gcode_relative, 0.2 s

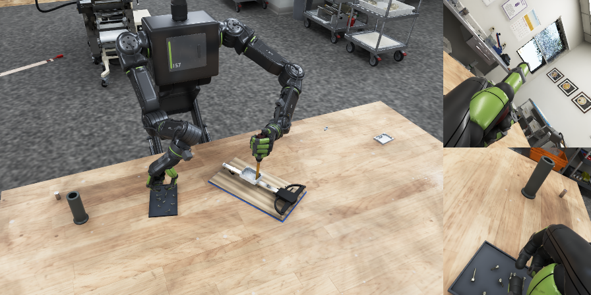R 551 -242 54, 20 -4 -98, -19 -98 0, 3, tips 18 34 106, 18 60 108, 7 44 74, -10 40 66, -22 39 59. L 592 34 218, -1 -99 13, -99 0 -13, 0, tips 68 -94 80, 22 -39 76, 5 -34 70, -11 -32 69, -29 -46 76. Base. Camera 1404 -378 907, -73 30 -62, 37 93 1

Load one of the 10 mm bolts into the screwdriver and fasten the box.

T1 G91 G1 X0.0 Y0.0 Z0.0 A0.0 B0.0 C0.0 S2.6
